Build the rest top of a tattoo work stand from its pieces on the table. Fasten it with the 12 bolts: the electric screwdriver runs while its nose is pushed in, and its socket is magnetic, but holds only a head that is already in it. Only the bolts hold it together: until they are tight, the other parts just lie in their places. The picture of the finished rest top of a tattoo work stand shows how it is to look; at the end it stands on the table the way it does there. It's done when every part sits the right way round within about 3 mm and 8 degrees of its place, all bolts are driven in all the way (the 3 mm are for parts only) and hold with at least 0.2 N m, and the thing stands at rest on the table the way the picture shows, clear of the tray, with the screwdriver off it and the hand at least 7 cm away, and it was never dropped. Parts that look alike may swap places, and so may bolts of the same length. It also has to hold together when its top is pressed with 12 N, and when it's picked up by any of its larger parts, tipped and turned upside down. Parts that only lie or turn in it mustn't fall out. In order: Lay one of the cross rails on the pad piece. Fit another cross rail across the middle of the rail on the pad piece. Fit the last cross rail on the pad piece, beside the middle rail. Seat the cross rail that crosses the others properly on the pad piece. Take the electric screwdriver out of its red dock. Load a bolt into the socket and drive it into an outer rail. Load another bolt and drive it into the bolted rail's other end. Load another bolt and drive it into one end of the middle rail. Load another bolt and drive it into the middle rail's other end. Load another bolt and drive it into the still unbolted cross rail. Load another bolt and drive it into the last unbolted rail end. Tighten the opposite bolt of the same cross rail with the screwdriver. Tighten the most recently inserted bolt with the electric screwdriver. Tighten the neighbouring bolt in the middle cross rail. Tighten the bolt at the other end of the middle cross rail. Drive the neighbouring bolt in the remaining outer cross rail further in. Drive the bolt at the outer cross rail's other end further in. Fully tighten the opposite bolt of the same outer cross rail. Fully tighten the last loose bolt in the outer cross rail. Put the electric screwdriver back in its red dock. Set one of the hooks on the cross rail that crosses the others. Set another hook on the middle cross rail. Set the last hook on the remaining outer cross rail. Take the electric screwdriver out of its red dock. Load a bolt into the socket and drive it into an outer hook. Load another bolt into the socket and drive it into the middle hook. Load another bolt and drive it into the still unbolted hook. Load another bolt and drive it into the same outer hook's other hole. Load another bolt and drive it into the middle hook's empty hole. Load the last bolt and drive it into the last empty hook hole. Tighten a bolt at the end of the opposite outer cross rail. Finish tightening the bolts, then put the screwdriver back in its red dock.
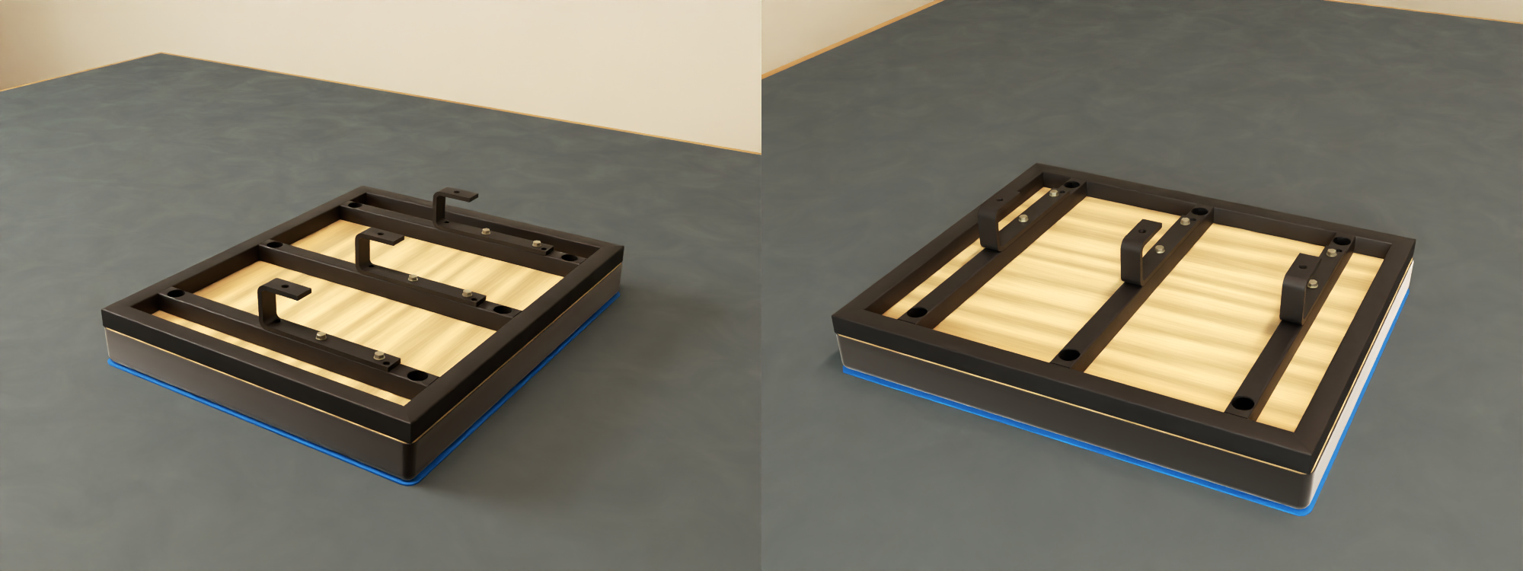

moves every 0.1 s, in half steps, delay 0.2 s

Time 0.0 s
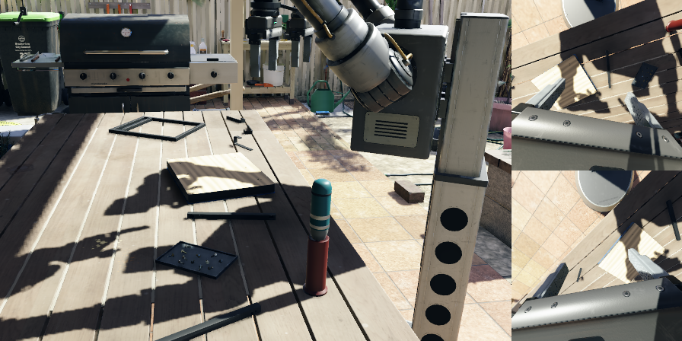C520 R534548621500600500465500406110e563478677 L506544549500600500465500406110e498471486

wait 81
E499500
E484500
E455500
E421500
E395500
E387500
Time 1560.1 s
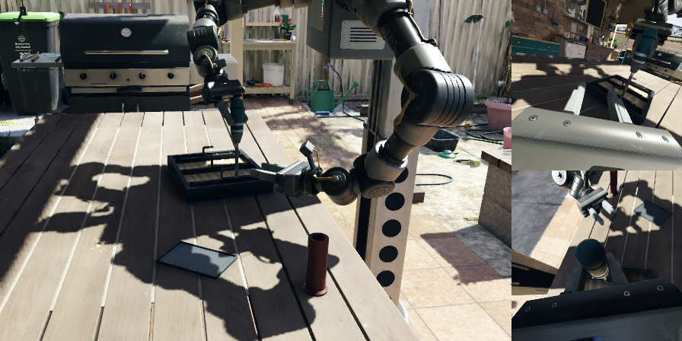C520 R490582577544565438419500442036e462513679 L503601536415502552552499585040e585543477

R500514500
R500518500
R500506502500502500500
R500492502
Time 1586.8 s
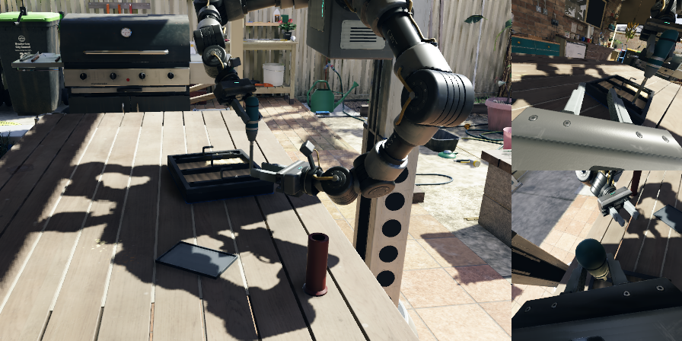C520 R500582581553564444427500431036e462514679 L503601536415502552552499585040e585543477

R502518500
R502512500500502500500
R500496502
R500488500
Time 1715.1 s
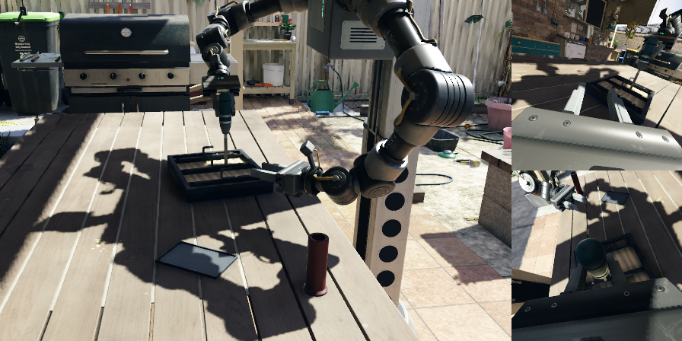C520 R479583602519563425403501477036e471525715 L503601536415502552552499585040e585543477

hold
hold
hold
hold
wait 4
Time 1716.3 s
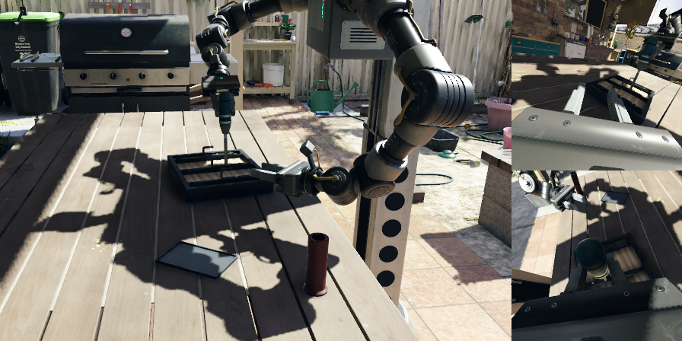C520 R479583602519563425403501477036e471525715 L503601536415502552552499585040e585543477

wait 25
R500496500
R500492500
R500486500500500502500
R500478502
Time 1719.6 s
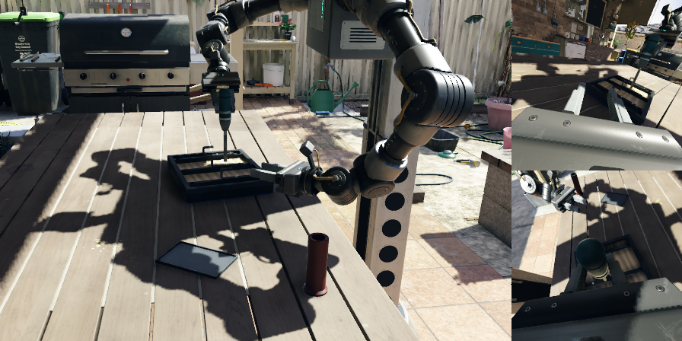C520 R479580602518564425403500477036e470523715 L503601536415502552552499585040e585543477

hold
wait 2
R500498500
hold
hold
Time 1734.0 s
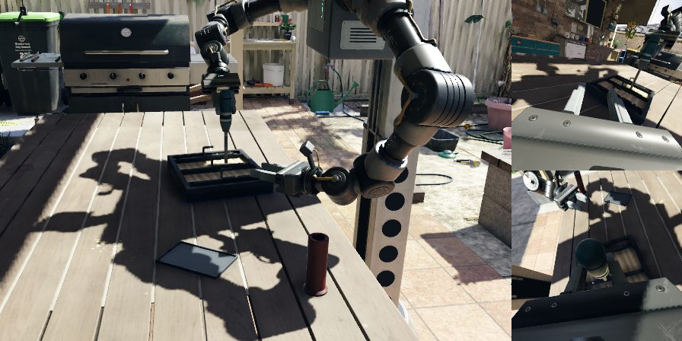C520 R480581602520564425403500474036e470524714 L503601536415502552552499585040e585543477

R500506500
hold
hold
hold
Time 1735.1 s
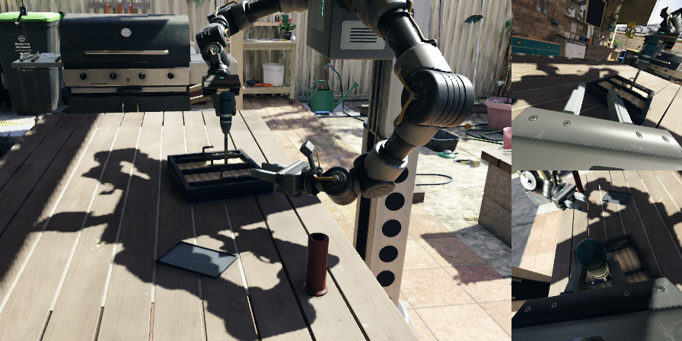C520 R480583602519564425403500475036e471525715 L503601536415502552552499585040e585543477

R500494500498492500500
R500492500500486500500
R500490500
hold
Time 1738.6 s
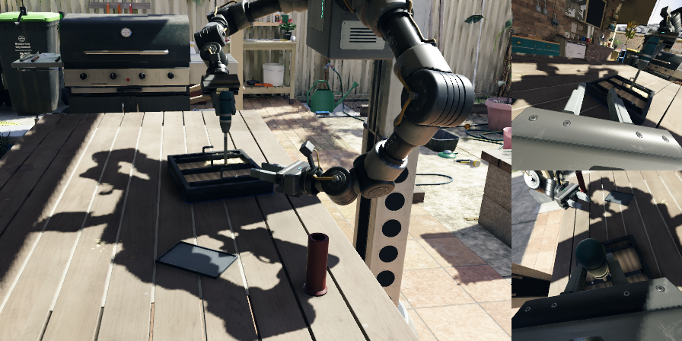C520 R480582602522564426404500472036e470524714 L503601536415502552552499585040e585543477

R500492502500502500500
R500490498
R498496498500504500500
hold
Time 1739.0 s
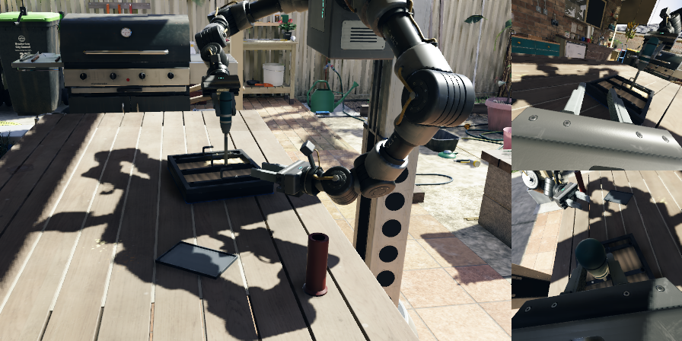C520 R480582602521564426404500473036e471525714 L503601536415502552552500585040e585543477

hold
hold
hold
hold
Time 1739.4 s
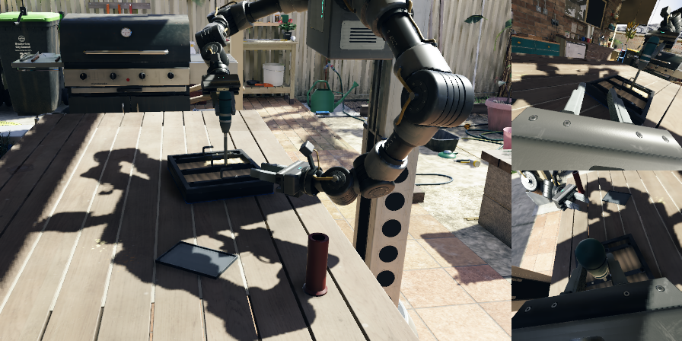C520 R479582602520564425403500475036e471525715 L503601536415502552552499585040e585543477

R500500500
R502510502
R502520502
R500510502500502500500
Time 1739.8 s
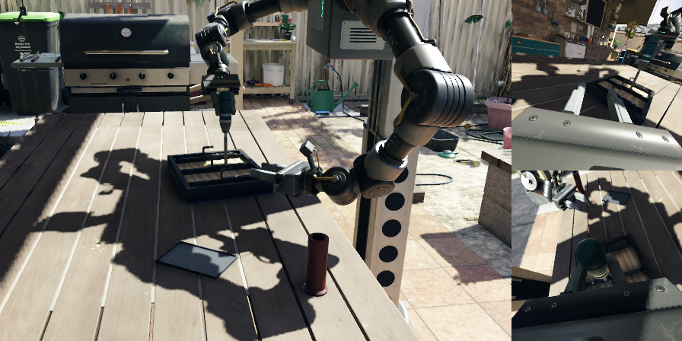C520 R479582602520564425403500475036e471525715 L503601536415502552552499585040e585543477

R500492502
R500490500500502500500
R500492500500502500500
hold
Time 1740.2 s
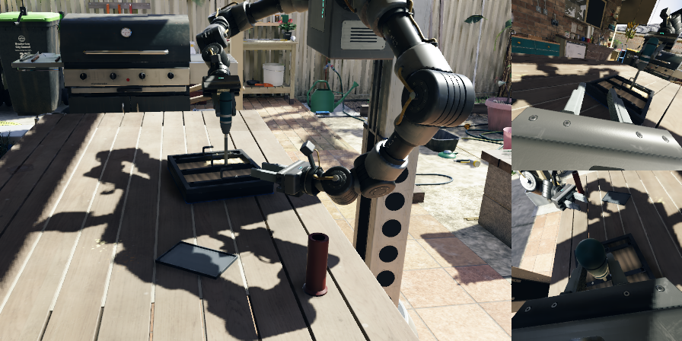C520 R480583602519563425403500476036e471526715 L503601536415502552552499585040e585544477

hold
hold
hold
hold
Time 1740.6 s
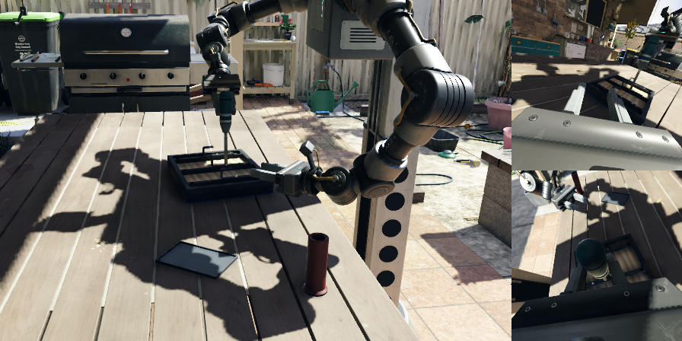C520 R480582602518563425403500476036e471525715 L503601536415502552552499585040e585543477

R500500500
R500510500
R500520500500502500500
R500512502
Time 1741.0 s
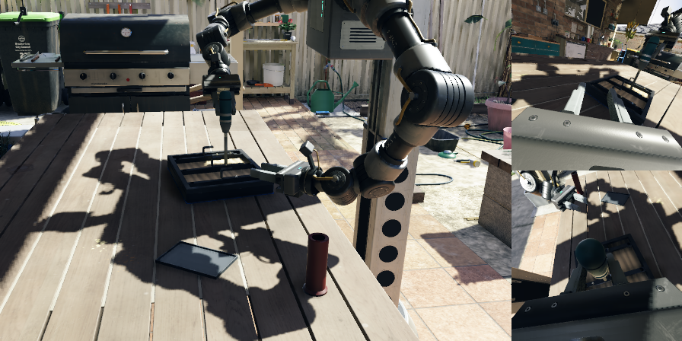C520 R479582602518563425403500476036e471526715 L502601536415502552552499585040e585543477

R500494502500502500500
R500490500500502500500
R500494498
R500496500500502500500
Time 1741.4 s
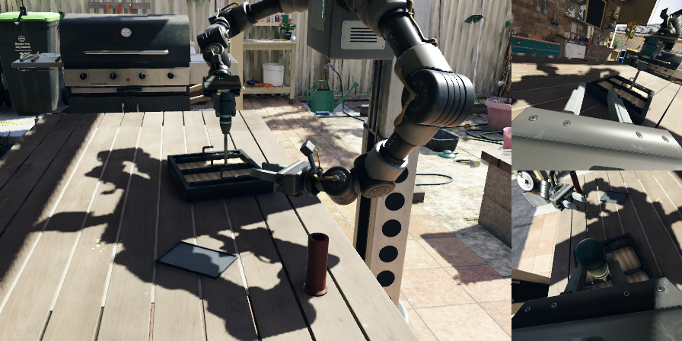C520 R480582602518563425403500477036e471526715 L503601536415502552552499585040e585544477

hold
hold
hold
R500498500
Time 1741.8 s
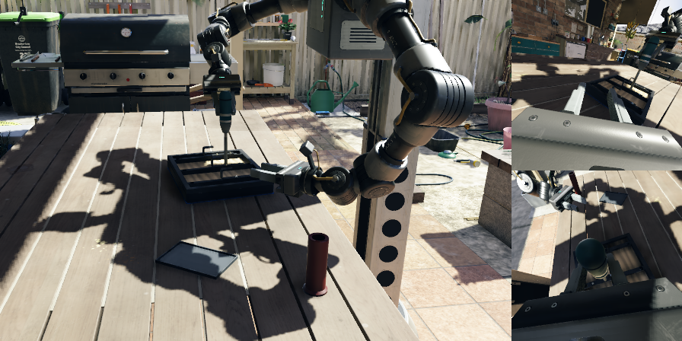C520 R479582602517564425402500479036e471526716 L503601536415502552552499585040e585543477

hold
R500506500
R500520502
R502514502500502500500
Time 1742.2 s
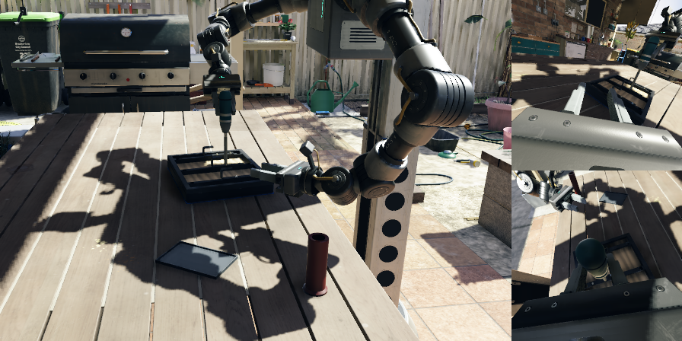C520 R479582602517564425402500479036e471526715 L503601536415502552552499585040e585543477

R502496502e498494502
R502490500500502500500
R498492498500502500500
hold
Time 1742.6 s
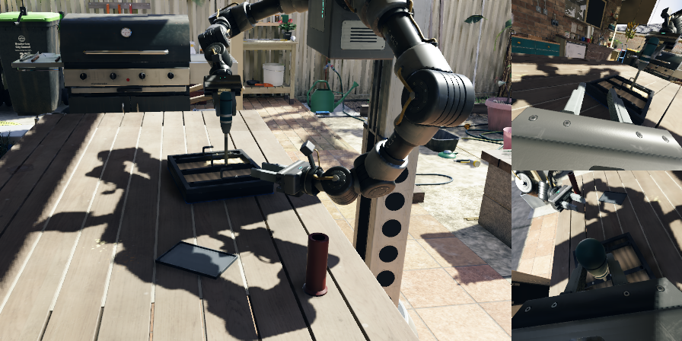C520 R479582602516564424402500480036e471526716 L503601536415502552552499585040e585543477

hold
R502498502
hold
hold
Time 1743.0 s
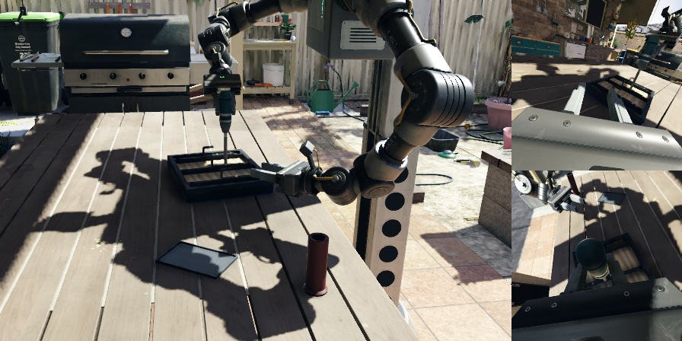C520 R479582602515564424402500480036e471526716 L503601536415502552552499585040e585543477

hold
R500508500
R502520502500502500500
R502514502
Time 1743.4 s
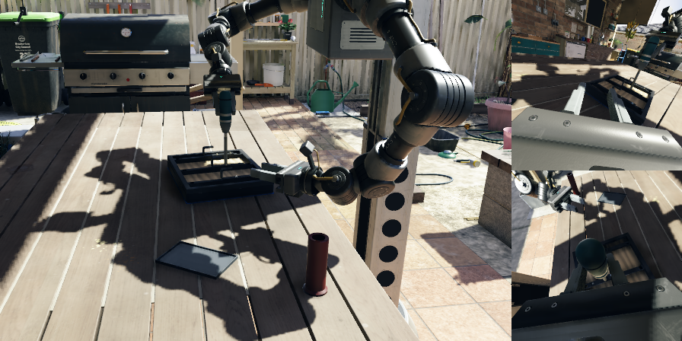C520 R479582602515564424402500480036e471526716 L503601536415502552552499585040e585543477

R500496502500502500500
R500488500500502500500
hold
R500496498500502500500
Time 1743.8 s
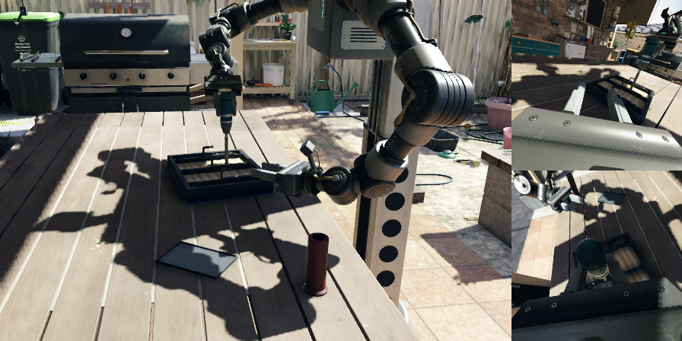C520 R480582602514563424402500482036e472526716 L503601536415502552552499585040e585543477

R500496500
hold
hold
hold
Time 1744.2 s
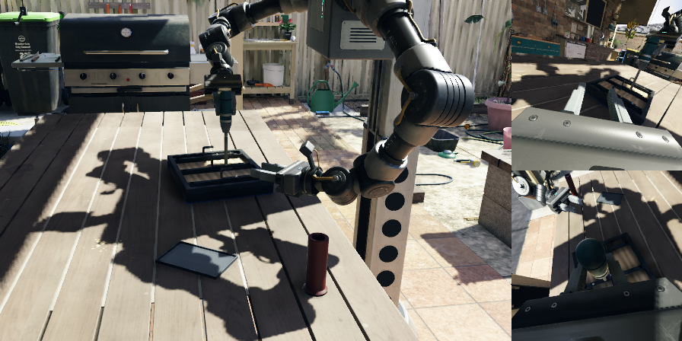C520 R479582602513564424402500483036e472526716 L503601536415502552552499585040e585543477

hold
R502496500500490500500
R502490502500476500500
R500488502500474500500
R500492500500484500500
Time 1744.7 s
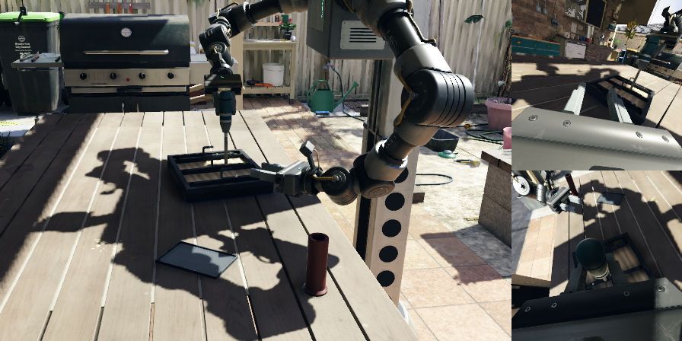C520 R480582602517564425402500478036e471525715 L503601536415502552552499585040e585543477

hold
hold
hold
R500498502
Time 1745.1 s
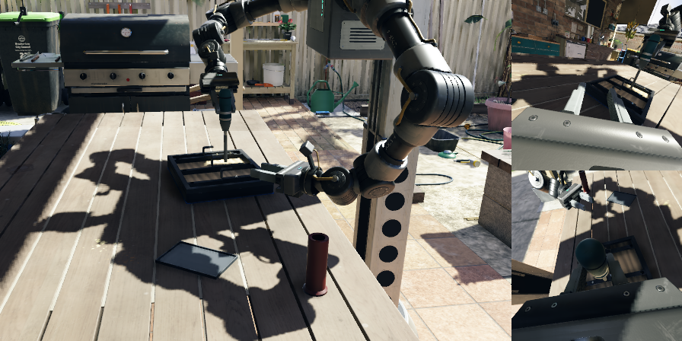C520 R480581602524564427405500469036e469523713 L502601536415502552552499585040e585543477

hold
hold
hold
hold
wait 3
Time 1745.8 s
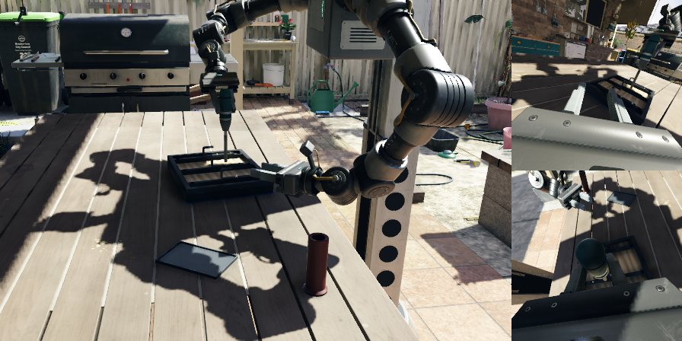C520 R480581602524564427405500469036e470523714 L503601536415502552552499585040e585543477

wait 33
R500498500498504500500
R500502500498514500500
R500504500500522500500
R500506502500516500500
R500506500
R500508500
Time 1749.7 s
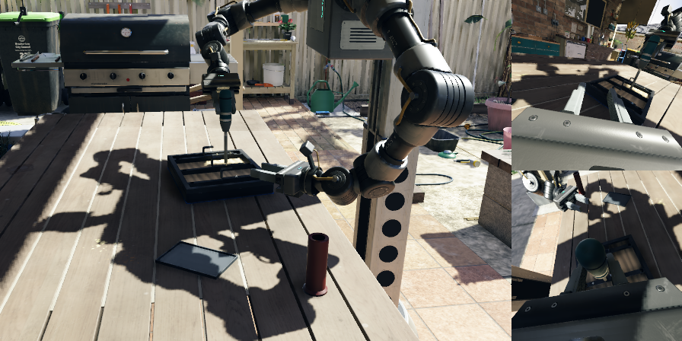C520 R480581602517564425402500478036e471526716 L503601536415502552552499585040e585543477

R500506500
hold
R500504502
hold
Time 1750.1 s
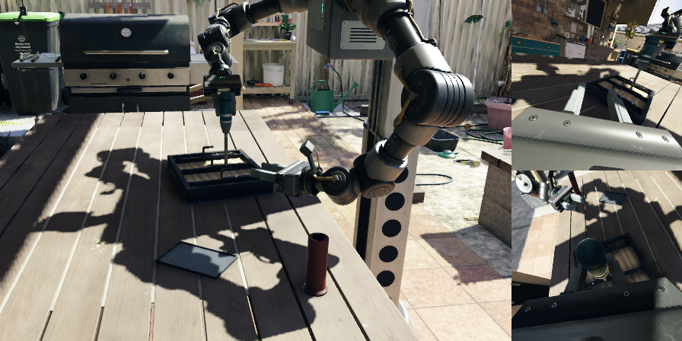C520 R480582602516563424402500479036e472526716 L503601536415502552552499585040e585543477

hold
hold
hold
hold
hold
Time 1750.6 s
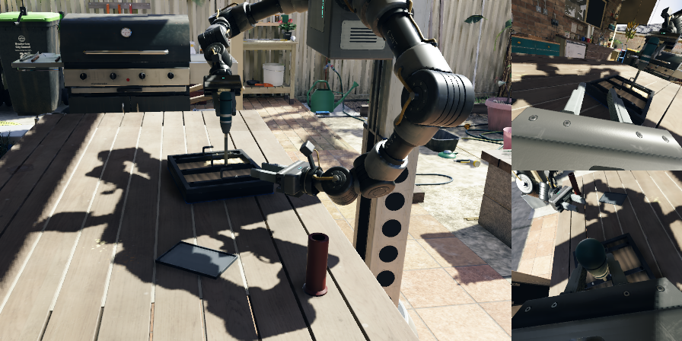C520 R480583602516563424402500479036e472527716 L503601536415502552552499585040e585543477

hold
hold
R500500500
R500498500
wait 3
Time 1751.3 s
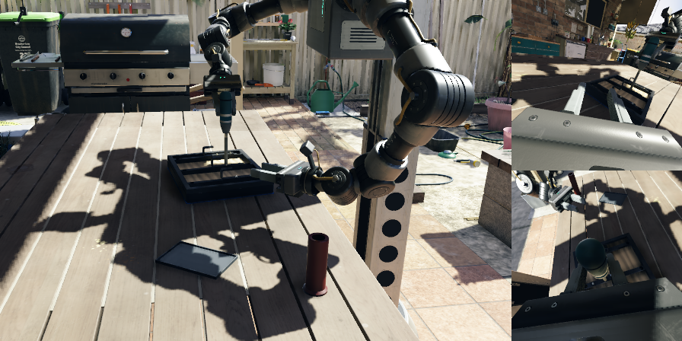C520 R480582602516563424402500479036e472526716 L503601536415502552552499585040e585543477

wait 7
R500498500500496500500
R500496500500494500500
hold
hold
hold
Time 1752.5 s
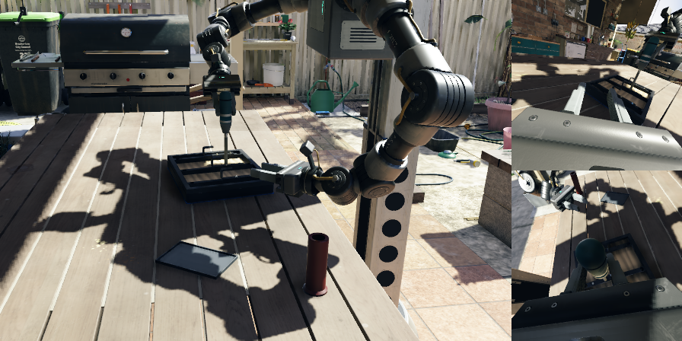C520 R479582602518563425403500477036e471526715 L502601536415502552552499585040e585543477

hold
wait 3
R500500500
R502512502
R502518502
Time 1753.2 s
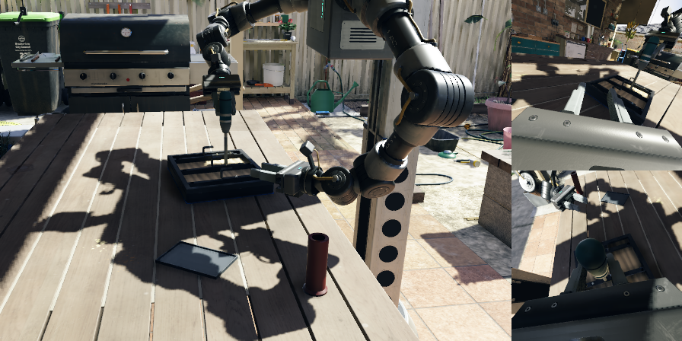C520 R479582602518563425403500477036e471526715 L503601536415502552552499585040e585543477

R502506502
R500492502500502500500
R500490500
R500496498500502500500
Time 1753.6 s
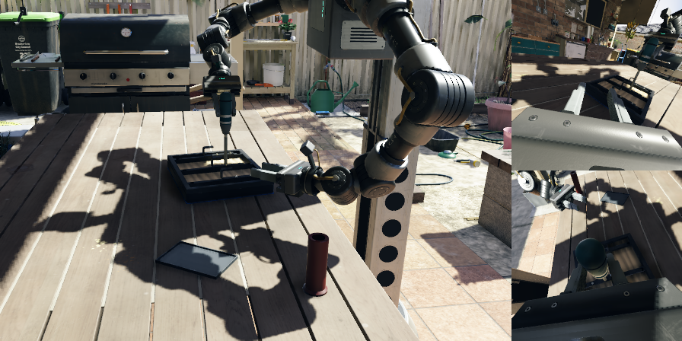C520 R480582602518563425403500477036e471526715 L503601536415502552552500585040e585543477

hold
hold
hold
hold
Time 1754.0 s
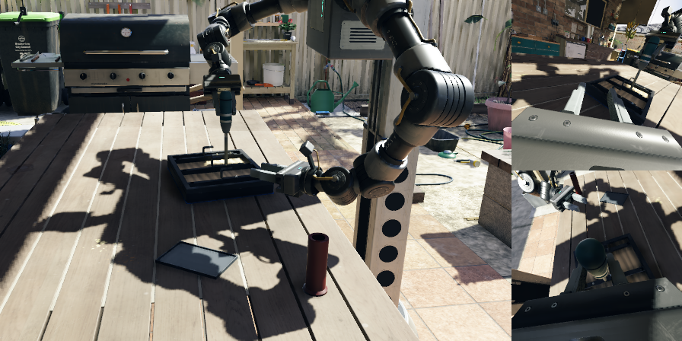C520 R480582602517564425402500478036e471526715 L503601536415502552552499585040e585543477

hold
R498502500
R500514500498502500500
R500518502e504508500
R502504502500502500500
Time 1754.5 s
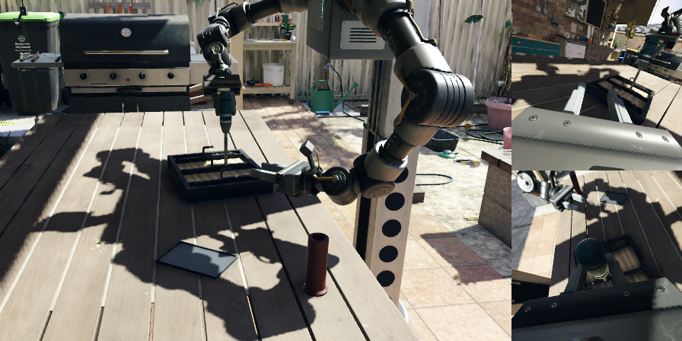C520 R479583602517563424402500478036e472527715 L503601536415502552552499585040e585543477

R500490502502502500500
R502490500
hold
hold
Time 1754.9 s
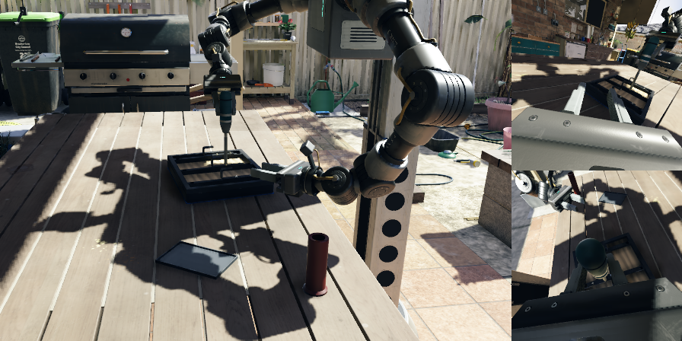C520 R479582602515564424402500480036e471525716 L503601536415502552552499585040e585543477

hold
hold
R500498500500502500500
hold
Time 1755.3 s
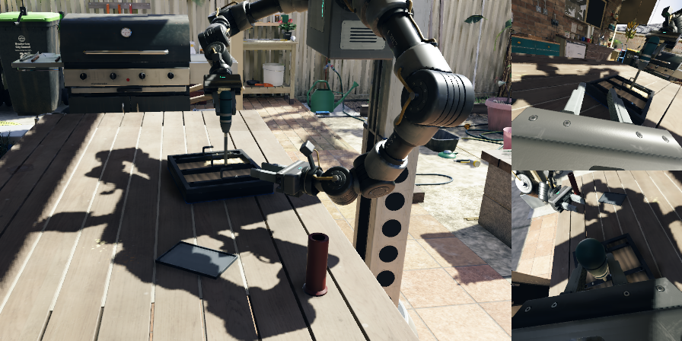C520 R480582602515563424402500480036e471525716 L503601536415502552552499585040e585543477

hold
hold
R500500502
R500512502
R500520502
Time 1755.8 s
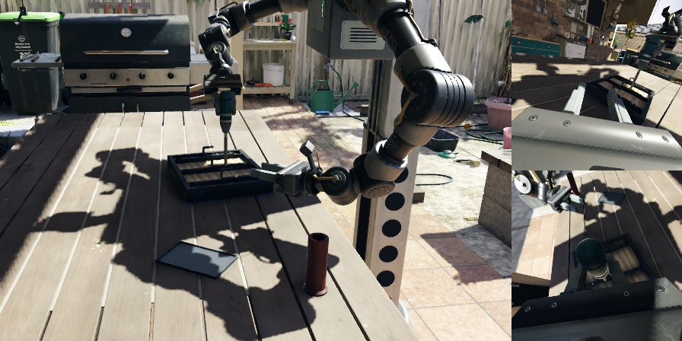C520 R479582602515564424402500480036e471526716 L503601536415502552552499585040e585543477

R500508502500502500500
R500492500
R500490498500502500500
R498496498500502500500
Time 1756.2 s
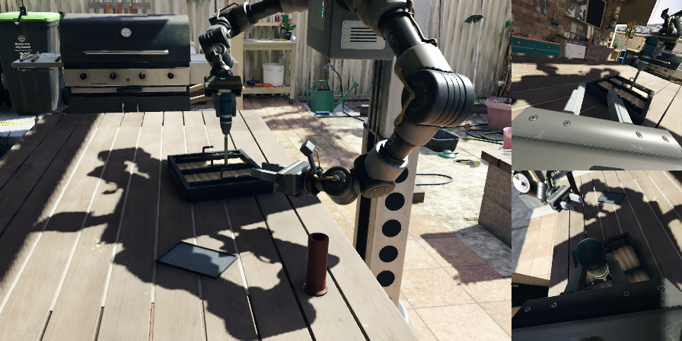C520 R480582602515563424402500481036e472526716 L503601536415502552552500585040e585543477

hold
hold
hold
hold
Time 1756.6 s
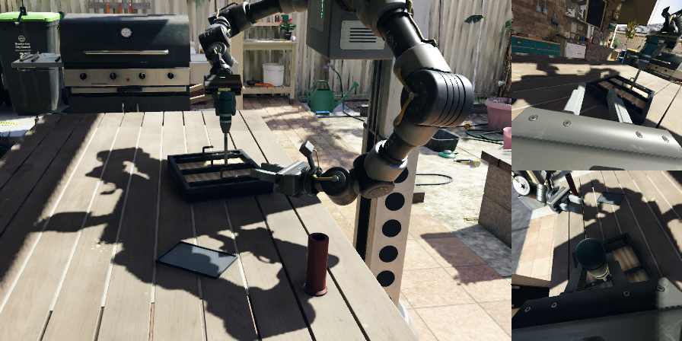C520 R479582602514564424402500482036e472526716 L502601536415502552552499585040e585543477

hold
hold
R500498502498494500500
R502496502498488500500
R500498502500490500500
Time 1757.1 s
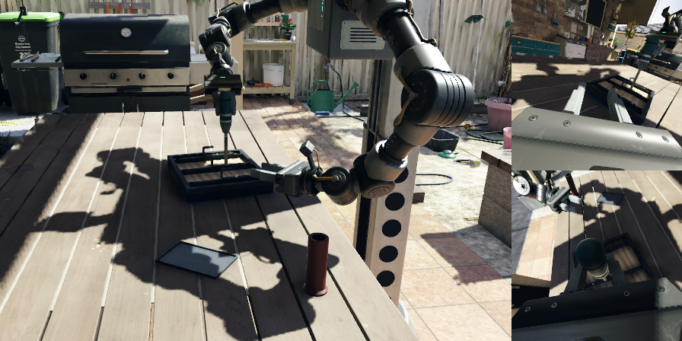C520 R479582602514563424402500482036e472526716 L503601536415502552552499585040e585543477

R500498500
hold
hold
hold
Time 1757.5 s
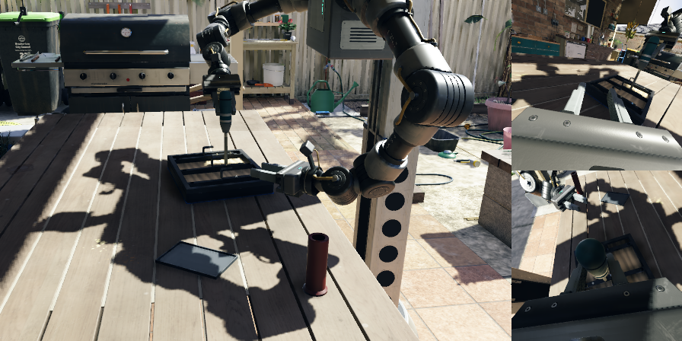C520 R479582602518563425403500476036e471525715 L503601536415502552552499585040e585543477

hold
R500510500
R500520500
R500508500
R500490502500502500500
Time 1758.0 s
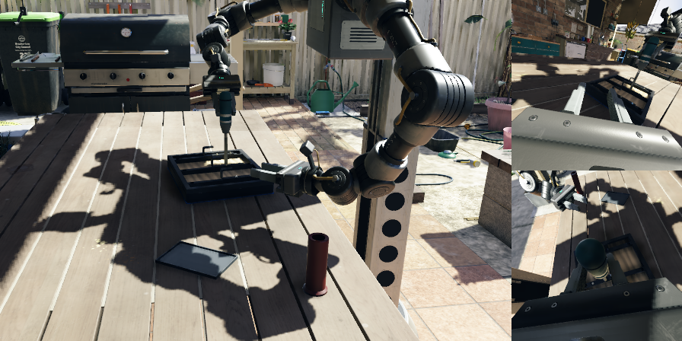C520 R480583602518563425403500477036e471526715 L503601536415502552552499585040e585543477

R500488500500504500500
hold
hold
R500492502
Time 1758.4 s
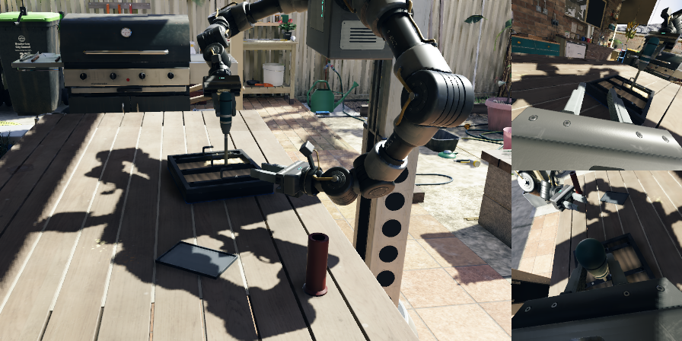C520 R480583602517564425403500478036e471526715 L502601536415502552552499585040e585543477

hold
hold
hold
hold
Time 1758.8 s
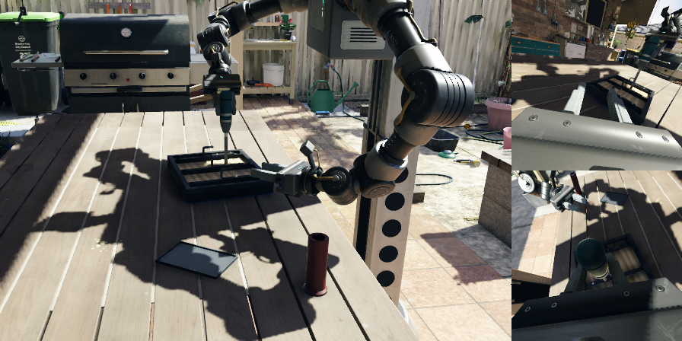C520 R480582602517563425403500478036e471525715 L503601536415502552552499585040e585543477

R500500500500502500500
R500510500
R500518500
R500508502498502500500
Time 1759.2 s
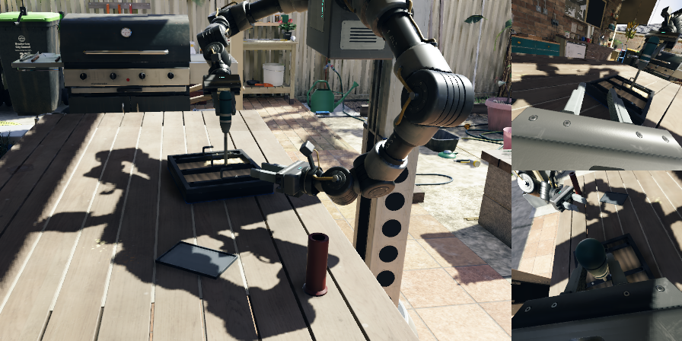C520 R480583602517563425402500478036e471526715 L503601536415502552552499585040e585543477

R500490500
R500486500500504500500
R500502500500498500500
hold
